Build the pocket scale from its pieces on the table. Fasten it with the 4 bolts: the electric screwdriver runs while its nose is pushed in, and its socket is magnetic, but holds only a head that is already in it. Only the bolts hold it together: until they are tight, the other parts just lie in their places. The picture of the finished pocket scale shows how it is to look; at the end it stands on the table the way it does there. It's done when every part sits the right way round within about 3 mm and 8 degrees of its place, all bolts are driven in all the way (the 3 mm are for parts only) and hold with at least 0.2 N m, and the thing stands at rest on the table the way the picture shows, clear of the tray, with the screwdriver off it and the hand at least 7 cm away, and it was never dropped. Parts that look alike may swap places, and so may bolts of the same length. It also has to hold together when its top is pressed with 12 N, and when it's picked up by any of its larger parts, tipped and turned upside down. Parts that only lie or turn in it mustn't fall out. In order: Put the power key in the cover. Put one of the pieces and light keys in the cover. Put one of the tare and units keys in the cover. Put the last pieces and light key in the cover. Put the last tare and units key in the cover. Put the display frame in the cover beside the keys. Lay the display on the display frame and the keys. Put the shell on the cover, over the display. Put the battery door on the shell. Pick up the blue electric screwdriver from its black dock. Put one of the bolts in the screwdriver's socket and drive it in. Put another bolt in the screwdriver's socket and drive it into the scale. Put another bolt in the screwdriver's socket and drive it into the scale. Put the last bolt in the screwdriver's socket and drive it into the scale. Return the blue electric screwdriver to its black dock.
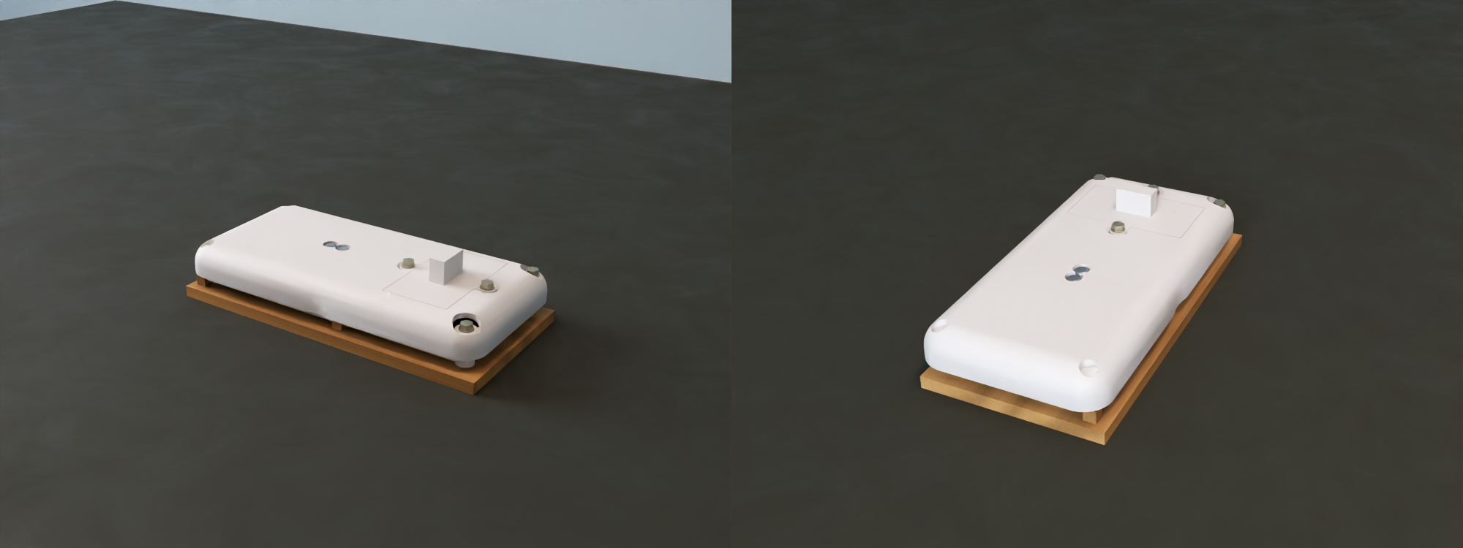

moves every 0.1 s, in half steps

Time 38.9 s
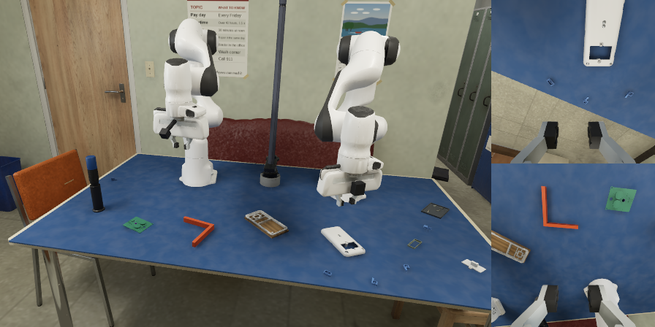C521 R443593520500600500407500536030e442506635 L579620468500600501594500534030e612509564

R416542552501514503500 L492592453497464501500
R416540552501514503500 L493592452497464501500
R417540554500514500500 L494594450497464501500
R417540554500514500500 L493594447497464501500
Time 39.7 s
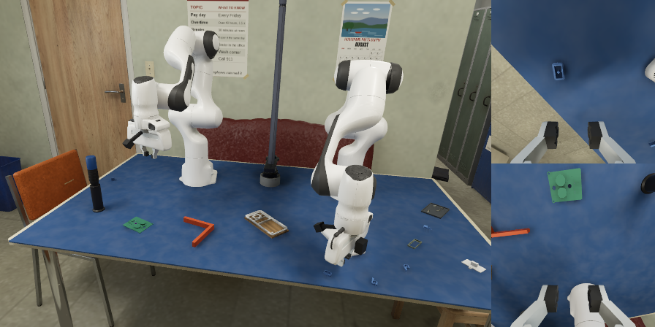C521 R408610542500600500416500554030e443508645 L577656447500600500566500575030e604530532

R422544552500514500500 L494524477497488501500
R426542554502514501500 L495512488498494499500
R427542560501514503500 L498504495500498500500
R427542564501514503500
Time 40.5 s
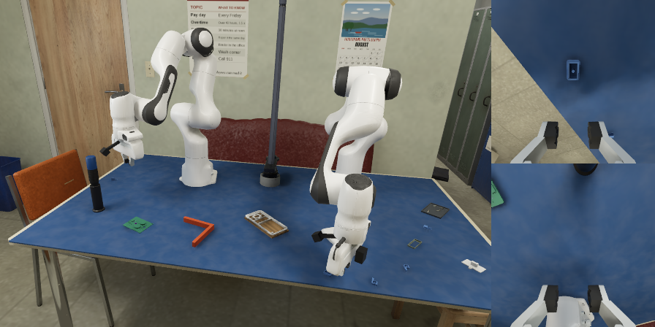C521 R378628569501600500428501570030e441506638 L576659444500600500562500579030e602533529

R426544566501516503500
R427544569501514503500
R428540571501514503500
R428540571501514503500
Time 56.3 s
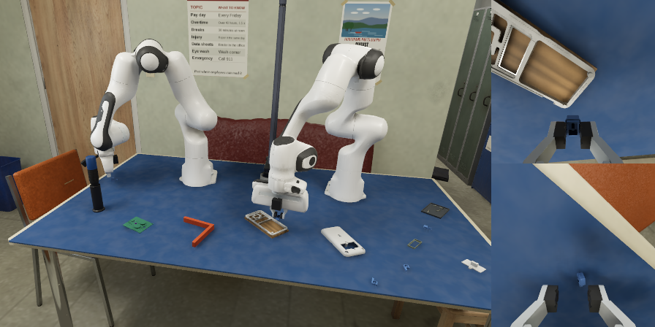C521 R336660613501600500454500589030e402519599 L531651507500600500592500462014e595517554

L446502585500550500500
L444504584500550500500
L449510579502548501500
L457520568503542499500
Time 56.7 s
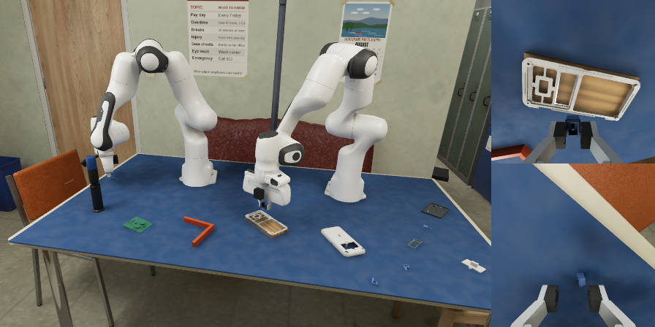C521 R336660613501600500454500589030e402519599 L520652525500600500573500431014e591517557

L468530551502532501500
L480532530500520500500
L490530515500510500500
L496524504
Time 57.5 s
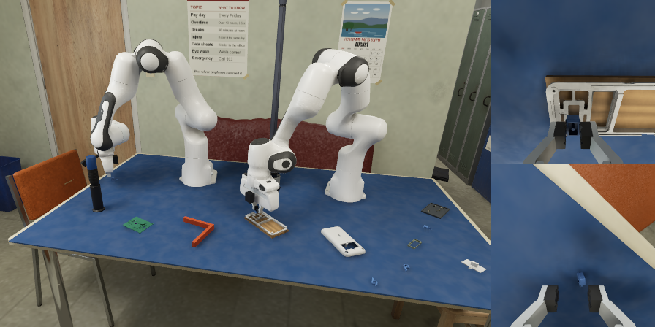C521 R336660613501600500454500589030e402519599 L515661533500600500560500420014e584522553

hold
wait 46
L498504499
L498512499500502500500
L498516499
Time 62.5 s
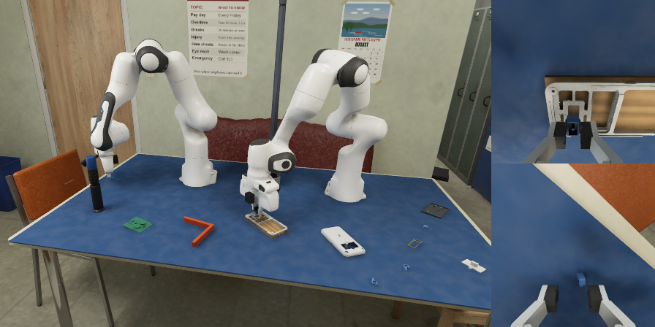C521 R336660613501600500454500589030e402519599 L515662533500600500559500420014e584523552

L501514498
hold
L500502500
hold
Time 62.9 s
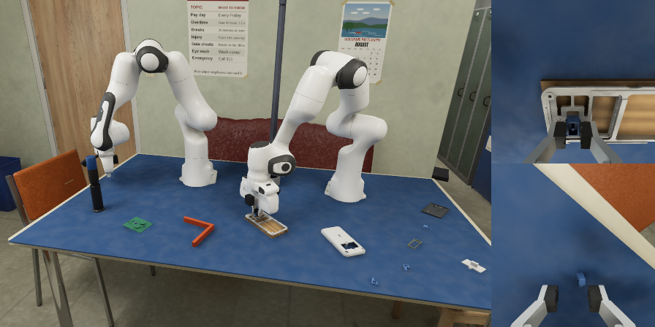C521 R336660613501600500454500589030e402519599 L515664532500600500559500419014e583524551

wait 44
L500502500
L500504500
L500506500
L500506500
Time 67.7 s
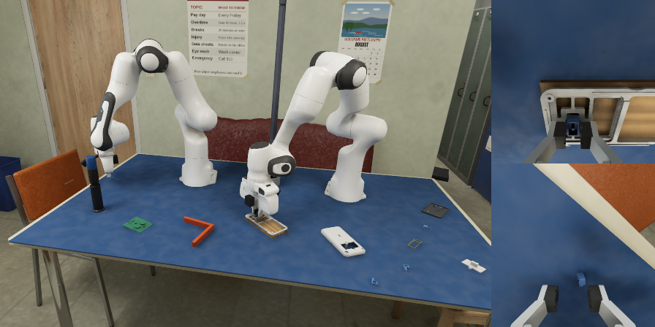C521 R336660613501600500454500589030e402519599 L515665532500600500559500419014e582524551

hold
hold
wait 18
L500504500
L500506500
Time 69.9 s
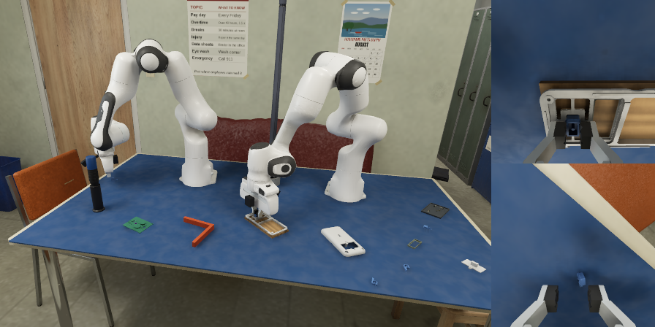C521 R336660613501600500454500589030e402519599 L515665532500600500559500419014e582525551

hold
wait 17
L500500500500500500514
L500500500500500500505
hold
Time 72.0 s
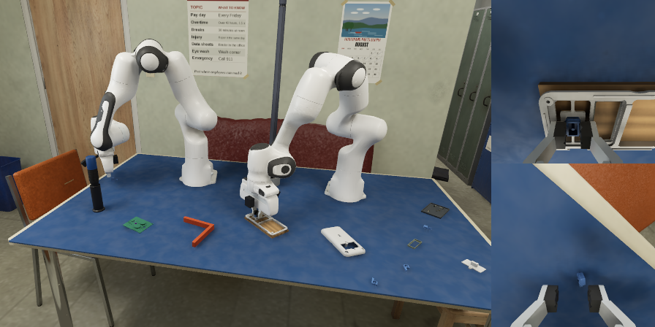C521 R336660613501600500454500589030e402519599 L515666532500600500559500419016e582525550

hold
hold
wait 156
R502504505500498500496 L500494500
R506512514500490500500 L500480500
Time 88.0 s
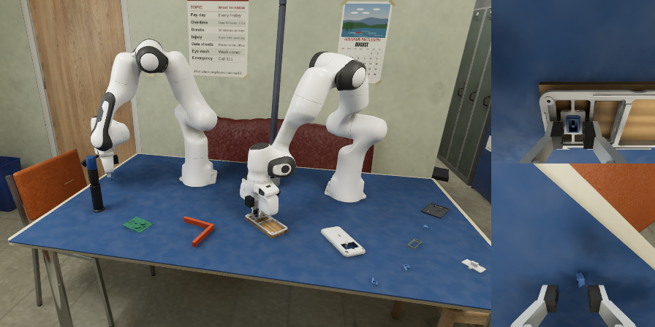C521 R336661614501600500453500588030e402519599 L515665532500600500559500419019e582525551

R508520524500484500500 L507460495500496500500
R509526527500484500506 L522438484500490500500
R506528523500488500500 L540428473500484500500
R504524513 L560436461500480500500
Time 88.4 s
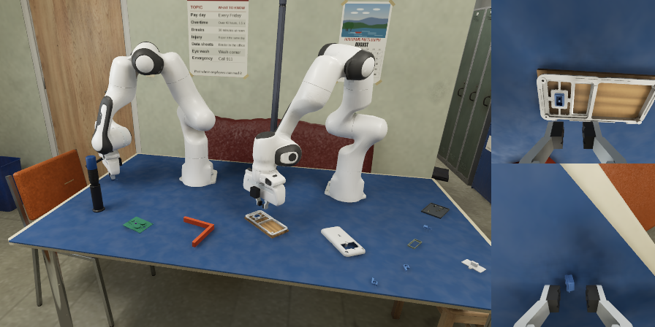C521 R338666619501600500443500582026e397522601 L521652528500600500566500424019e590517557

R496514507 L575454453500476500500
R495504506500500500500 L583472446502476501500
R494500508 L585482442503476499500
R495500509 L588490441501478498500
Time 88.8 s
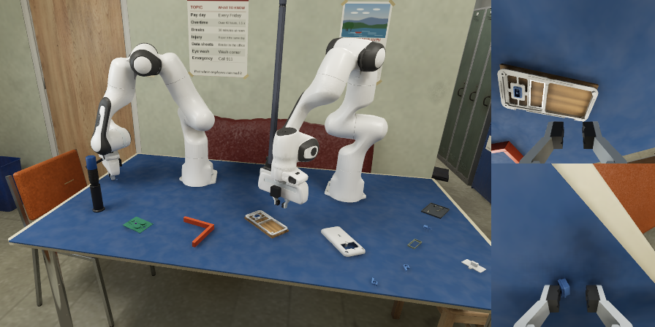C521 R336667620501600500443500582026e395523601 L538647517499600501577501437019e600511563

R495500509 L585494442499478497500
R495500509 L587496443499478497500
R492494503 L586494440500478500500
R484486492 L584494440500478500500
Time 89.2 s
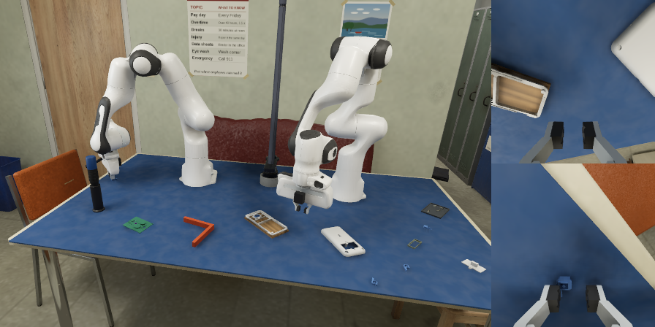C521 R335666621501600500443501582026e395523602 L556645504499600500586501450019e605510564

R474478476 L584494440500478500500
R467478463 L583490443498478499500
R466482460 L586490445498478499500
R474488471 L586492445501478498500
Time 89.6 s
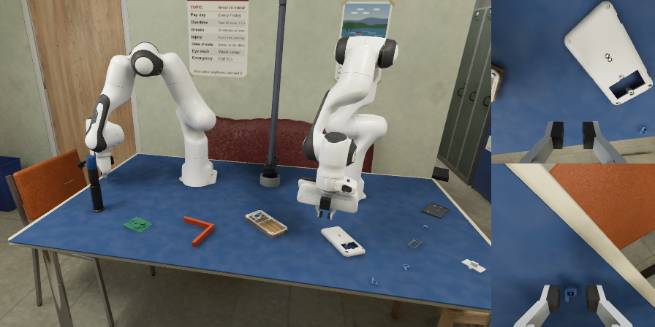C521 R328662615501600500443500582026e397522599 L574644492499600500593501464019e610509563

R485492486 L580494448501480498500
R494496495 L565496456500484500500
L549496469498488499500
L533498479498490499500
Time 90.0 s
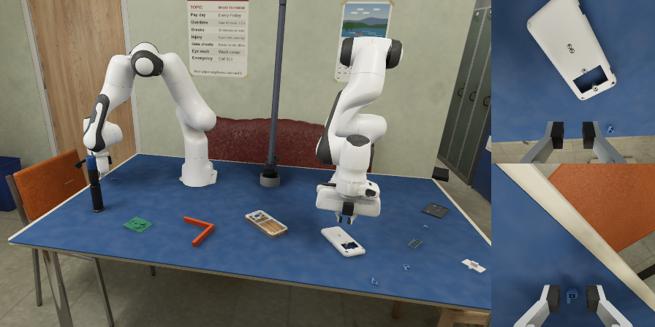C521 R327662613501600500443500582026e397523598 L587643483499600500597501475019e613510561

R500500500 L517498488
L507500495
hold
hold
hold
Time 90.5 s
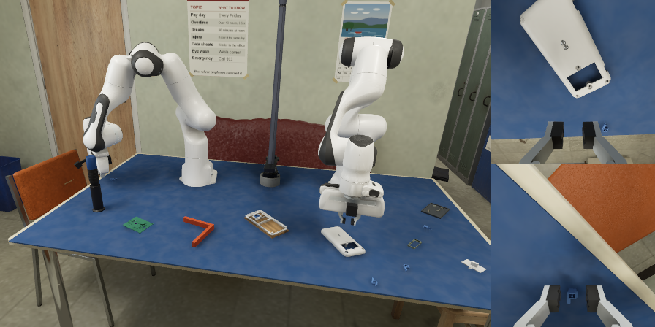C521 R327662613501600500443500582026e397523598 L588643482499600499597500476019e614510560

hold
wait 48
R506504505
R519508512
R532514521500502500500
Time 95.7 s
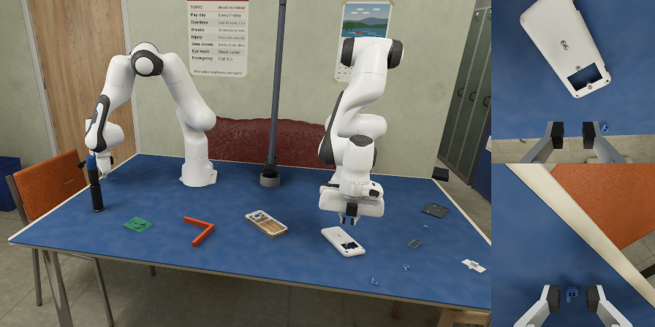C521 R330663615501600500443500582026e397522599 L588643482499600499597501476019e614510560

R543518526
R540520527
R531520518
R517518511
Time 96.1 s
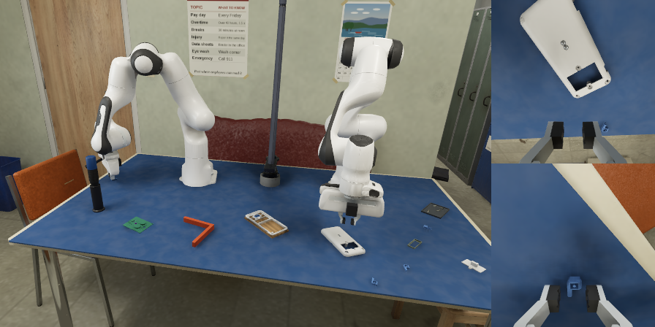C521 R337667619501600500444500583026e396522601 L588643482499600499597501476019e614510560

R507516504
R500510500
hold
R501502503
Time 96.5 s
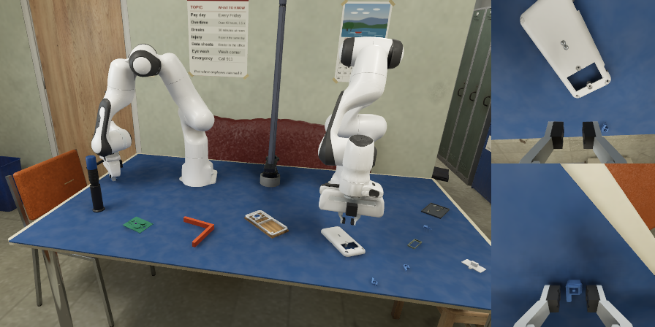C521 R338669620501600500444500583026e395524601 L588643482499600499597500476019e614510560

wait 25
R498502499
hold
hold
hold
hold
hold
hold
hold
hold
hold
hold
hold
hold
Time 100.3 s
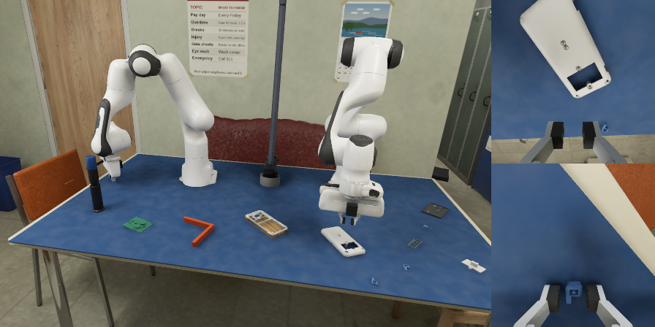C521 R337669620501600500444500583026e394524601 L588643482499600499597501476019e614510560

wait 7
R500500500500500500497
hold
hold
R500500500500500500497
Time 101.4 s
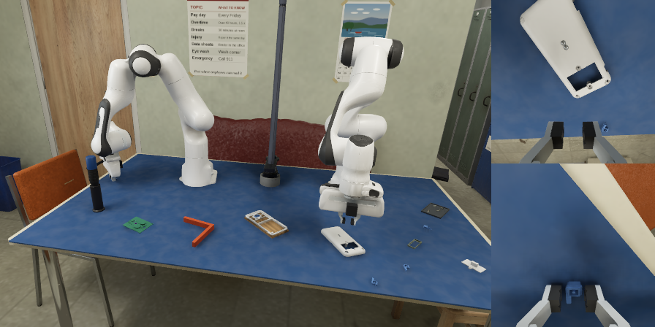C521 R337669620501600500444500583020e394524601 L588643482499600499597501476019e614510560

hold
R500500500500500500497
hold
R500500500500500500497
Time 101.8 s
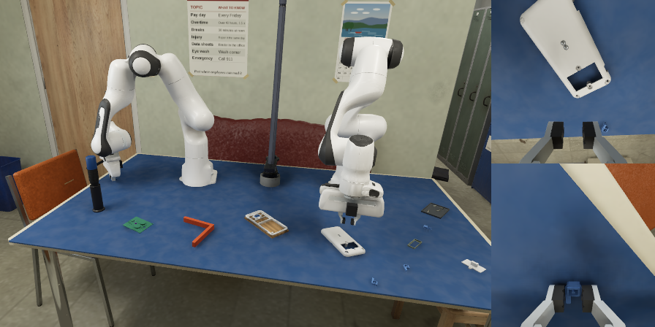C521 R337669620501600500444500583016e394524601 L588643482499600499597501476019e614510560

hold
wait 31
R501498498500500500494 L501500498500500500511
R503486499 L502504487
R504470496500500500494 L505506473501502498500
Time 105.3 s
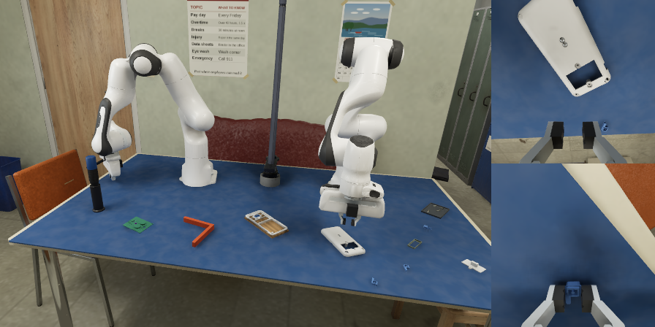C521 R338667620501600500444500583016e395523601 L588643481499600500597500476026e614510559

R511446483 L508510448501506498500
R520432465 L512510423500510500500
R535436444 L515516409499510502500e515534434
R550454427 L515518404500510500500
